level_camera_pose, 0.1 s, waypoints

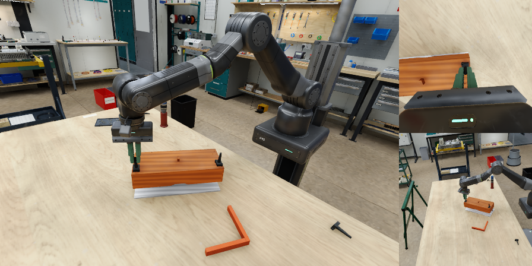R -177 388 523, -2 100 0, -98 -2 -19, 7. Base. Camera 552, 3 48 88, 100 -7 0
R456597381498600500402498481007 B500500500

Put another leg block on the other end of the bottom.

R456597381498600500402498481028
